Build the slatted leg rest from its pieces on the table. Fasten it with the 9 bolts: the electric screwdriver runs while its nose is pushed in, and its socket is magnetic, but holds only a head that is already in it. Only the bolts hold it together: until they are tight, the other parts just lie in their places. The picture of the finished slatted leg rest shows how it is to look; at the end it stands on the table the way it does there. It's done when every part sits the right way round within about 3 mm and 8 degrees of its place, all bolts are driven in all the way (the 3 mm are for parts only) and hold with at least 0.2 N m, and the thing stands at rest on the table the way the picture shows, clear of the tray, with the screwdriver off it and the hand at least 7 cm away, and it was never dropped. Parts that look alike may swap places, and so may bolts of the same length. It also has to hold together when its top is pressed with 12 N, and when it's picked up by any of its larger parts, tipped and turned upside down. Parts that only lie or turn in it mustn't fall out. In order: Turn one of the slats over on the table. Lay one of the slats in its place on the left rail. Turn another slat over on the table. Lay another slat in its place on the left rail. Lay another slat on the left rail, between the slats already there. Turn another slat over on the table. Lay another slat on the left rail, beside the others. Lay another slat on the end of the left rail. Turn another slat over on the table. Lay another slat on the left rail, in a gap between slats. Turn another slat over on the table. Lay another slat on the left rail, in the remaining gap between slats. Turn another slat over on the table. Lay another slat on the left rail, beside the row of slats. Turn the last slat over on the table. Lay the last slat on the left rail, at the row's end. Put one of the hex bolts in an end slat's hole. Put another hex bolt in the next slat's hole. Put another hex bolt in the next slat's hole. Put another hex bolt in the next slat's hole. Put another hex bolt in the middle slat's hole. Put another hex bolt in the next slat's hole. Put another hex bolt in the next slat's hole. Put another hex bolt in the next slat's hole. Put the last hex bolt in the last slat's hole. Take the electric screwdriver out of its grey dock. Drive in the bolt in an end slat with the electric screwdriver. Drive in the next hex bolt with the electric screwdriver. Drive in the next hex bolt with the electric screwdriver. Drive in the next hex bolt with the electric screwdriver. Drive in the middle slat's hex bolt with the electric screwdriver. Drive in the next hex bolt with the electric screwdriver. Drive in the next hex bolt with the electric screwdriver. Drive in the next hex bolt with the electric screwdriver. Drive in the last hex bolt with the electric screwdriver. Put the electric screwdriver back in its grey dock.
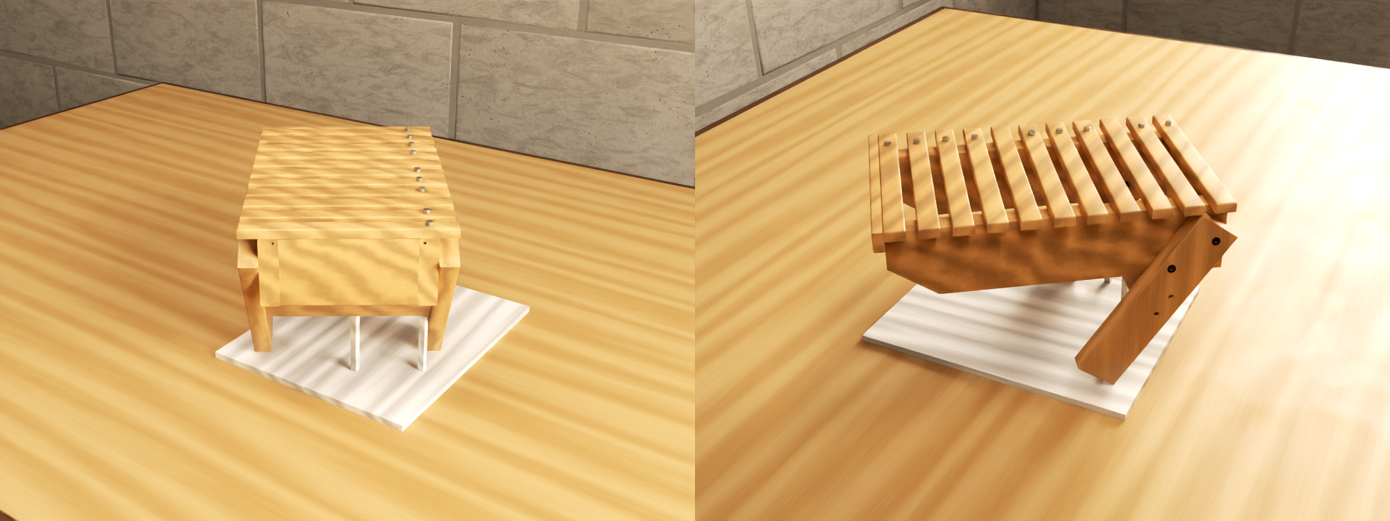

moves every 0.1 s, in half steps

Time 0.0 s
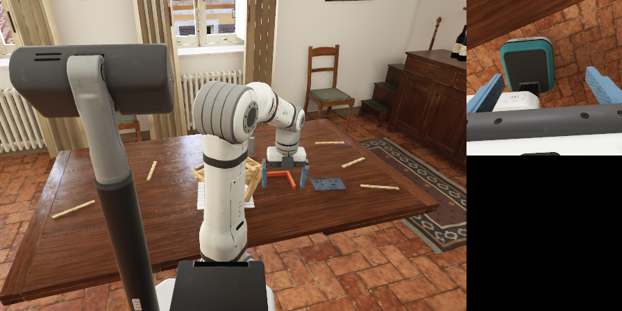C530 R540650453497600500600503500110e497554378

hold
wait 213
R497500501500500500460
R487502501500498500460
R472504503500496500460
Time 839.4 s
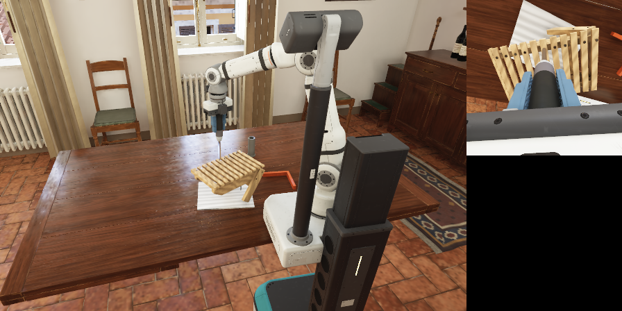C530 R485644542498600498583503556031e563558498

R497486498
R493482496
R490488493
R491496492
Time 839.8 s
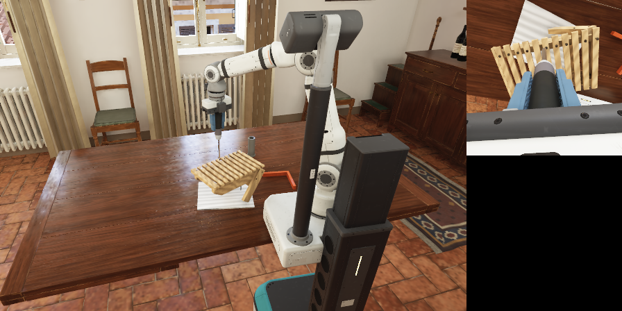C530 R484642541498600498583503556031e562558498

R494498494
R498498496
hold
hold
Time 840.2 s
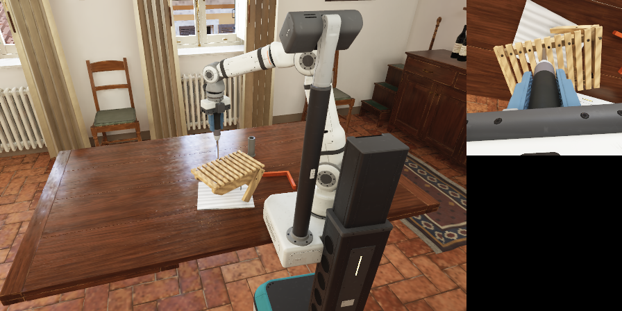C530 R483642540498600498583502556031e562558498

hold
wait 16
R502498501
R507500504
R509500508
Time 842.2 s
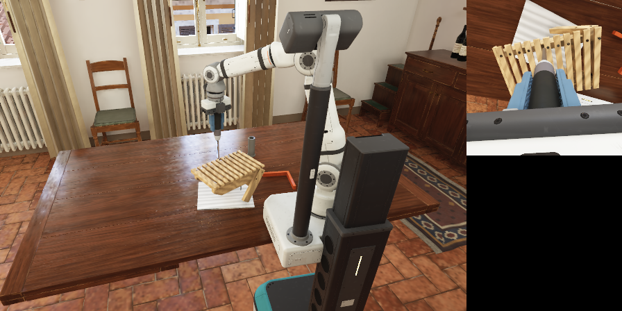C530 R484642541498600498583503556031e562558498

R509498508
R507498507
R504498505
R502498504
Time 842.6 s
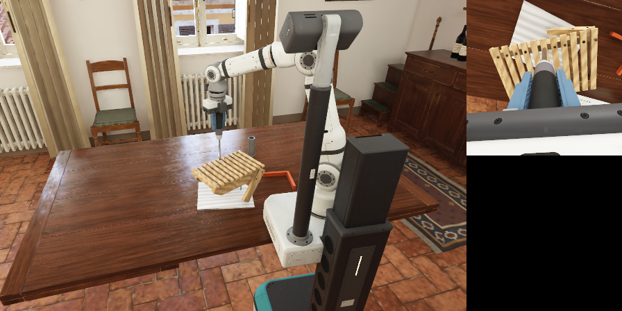C530 R485642543498600498583503556031e563558498

hold
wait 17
R502500501
hold
R501500498
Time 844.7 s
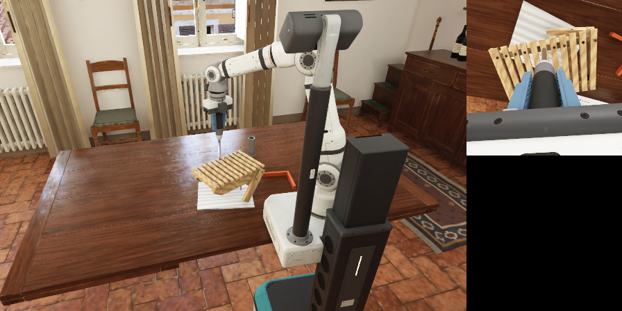C530 R485642543498600498583503556031e563558498

R501500498
R501500498
R500500500
R500500500
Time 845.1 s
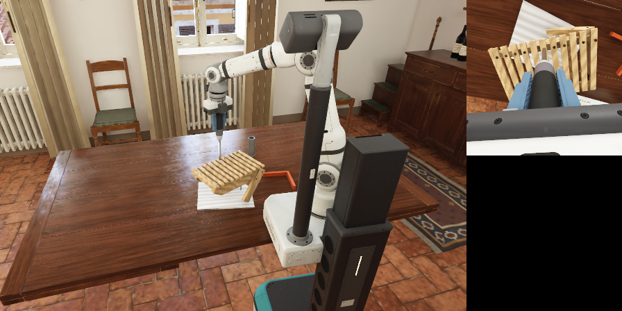C530 R485643543498600498583503556031e563558498

R500500500
R500500500
R501500498
R501500498
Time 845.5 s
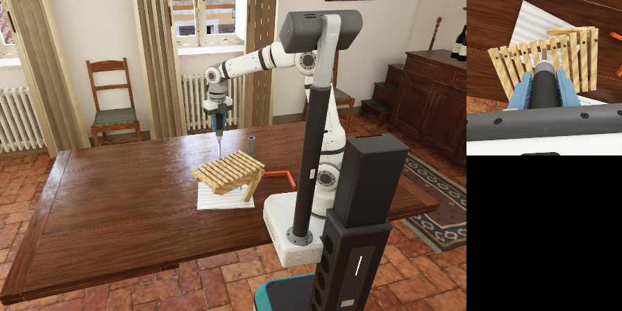C530 R485643543498600498583502556031e563558498

R500500500
R500500500
hold
R503500499
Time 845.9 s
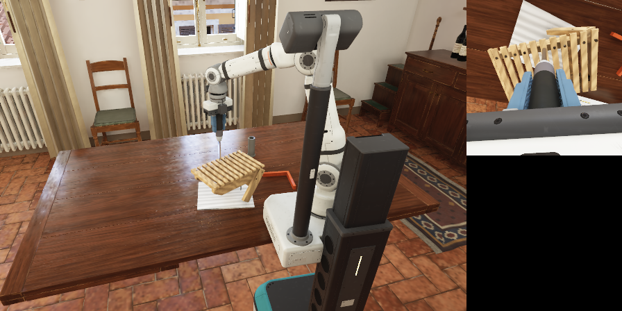C530 R485644543498600498583503556031e563558498

hold
R501502498
hold
R500500500
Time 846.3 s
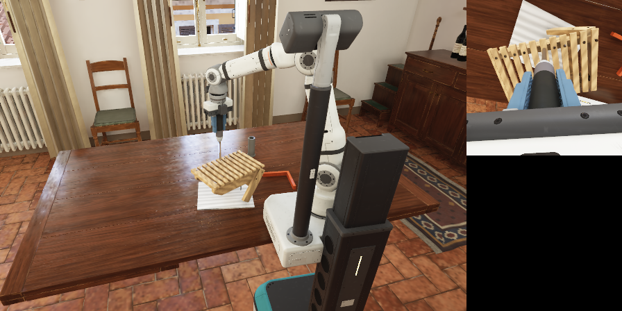C530 R485644543498600498583502556031e563558498

hold
hold
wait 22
R501500498
R501498498
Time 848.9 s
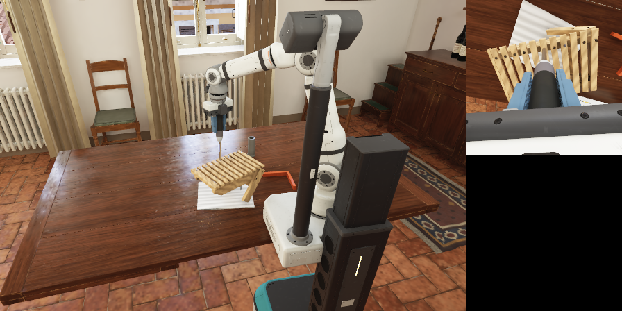C530 R485644543498600498583503556031e563558498

R501496498
R500494500
hold
R501496498
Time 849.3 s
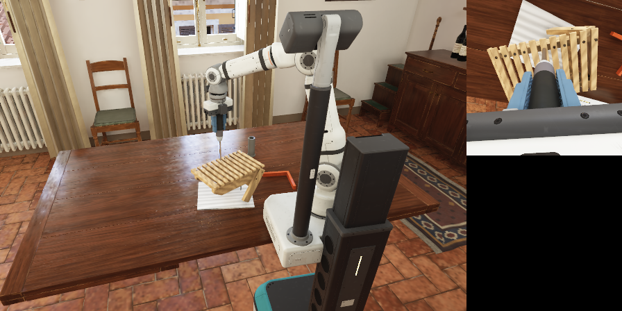C530 R485644542498600498583502556031e563558498

hold
hold
hold
hold
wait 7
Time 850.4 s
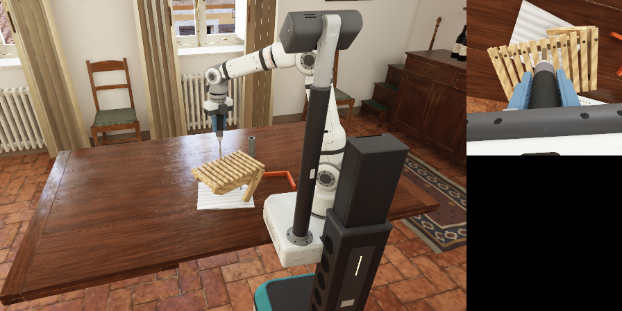C530 R485644542498600498583503556031e563558498

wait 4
R500498500
hold
R500500500
hold
R498500499
hold
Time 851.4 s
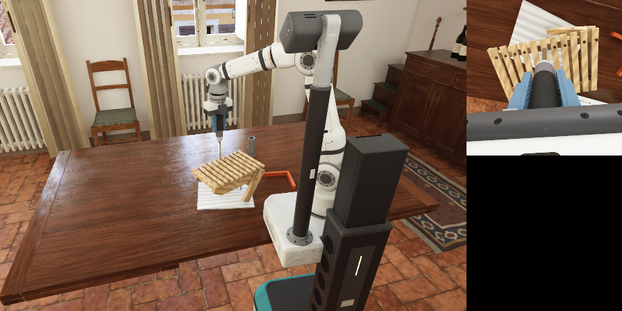C530 R485644542498600498583503556031e563558498

hold
R500500500
hold
hold
R500500500
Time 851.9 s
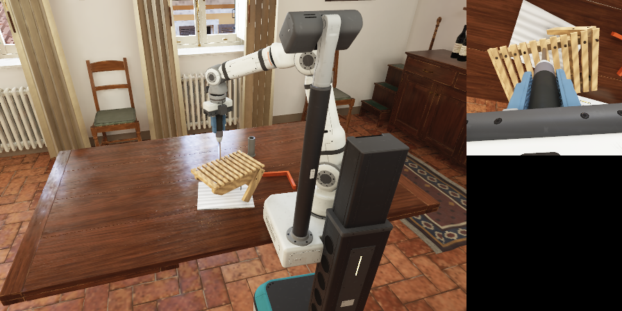C530 R485644542498600498583503556031e563558498

hold
hold
hold
hold
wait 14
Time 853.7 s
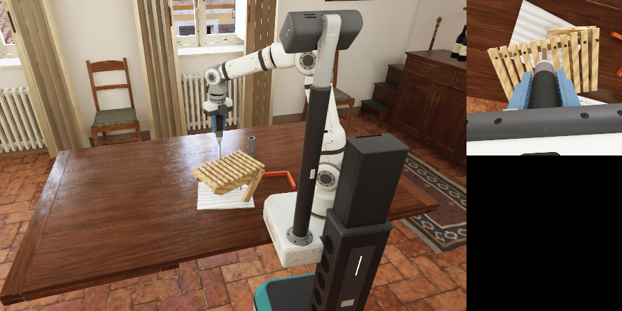C530 R485644542498600498583503556031e563558498

R498502499
R498504499
R500506500
R500506500
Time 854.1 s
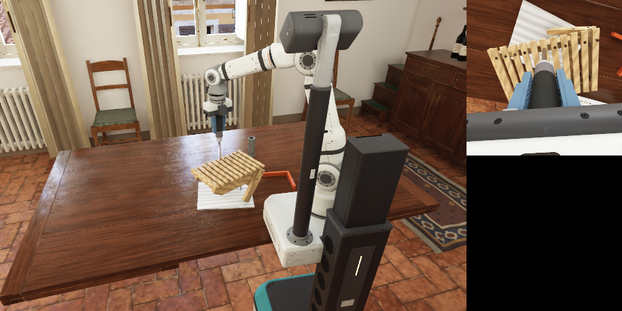C530 R485645542498600498583502556031e562558498

R500506500
hold
R500508500
hold
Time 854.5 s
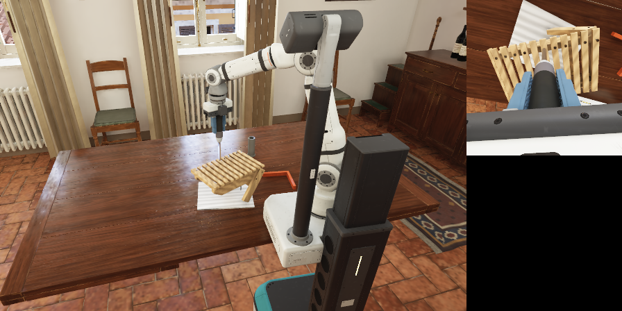C530 R485645542498600498583502556031e562558498

hold
hold
hold
R500508500
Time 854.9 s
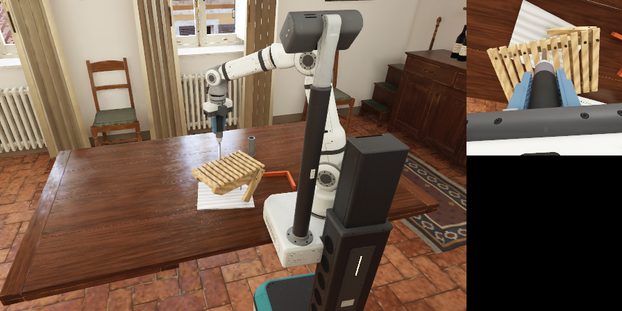C530 R485645542498600498583502556031e562558498

hold
hold
hold
hold
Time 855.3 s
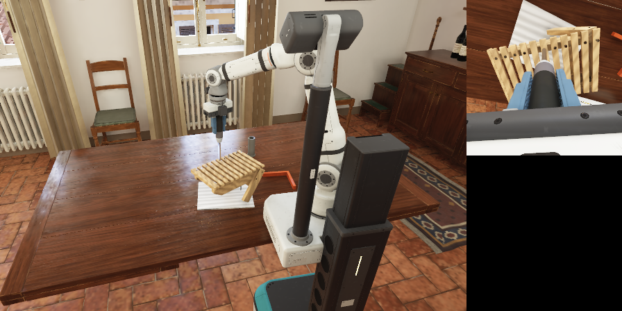C530 R485645542498600498583503556031e562558498

hold
hold
R500508500
hold
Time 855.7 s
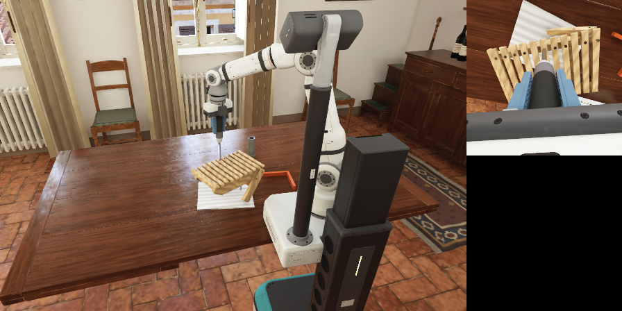C530 R485646542498600498583503556031e562558498

hold
hold
hold
hold
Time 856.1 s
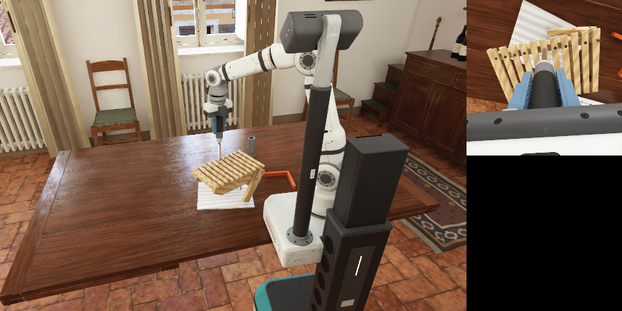C530 R485646542498600498583503556031e562558498

hold
R498508499
hold
hold
